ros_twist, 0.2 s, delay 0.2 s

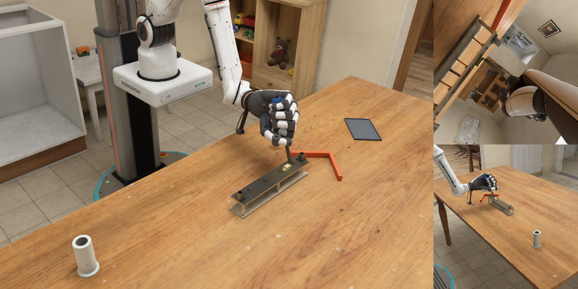R 755 -127 185, 62 -78 7, 78 62 7, 0, tips 49 92 145, 29 58 91, 8 55 94, -14 49 88, -29 46 85. Base. Camera 1249 -845 717, -59 59 -55, 70 72 1

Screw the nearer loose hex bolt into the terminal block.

twist: {linear: {x: -0.006, y: 0.002, z: 0.001}, angular: {x: 0.00, y: 0.00, z: 0.00}}
gripper: {position: 0.000}
thumb: {thumb_x: 0.000, thumb_y: 0.000, thumb_z: 0.000}
index: {index_x: 0.000, index_y: 0.000, index_z: 0.000}
middle: {middle_x: 0.000, middle_y: 0.000, middle_z: 0.000}
ring: {ring_x: 0.000, ring_y: 0.000, ring_z: 0.000}
little: {little_x: 0.000, little_y: 0.000, little_z: 0.000}
cmd_vel: {linear: {x: 0.000, y: 0.000}, angular: {z: 0.00}}
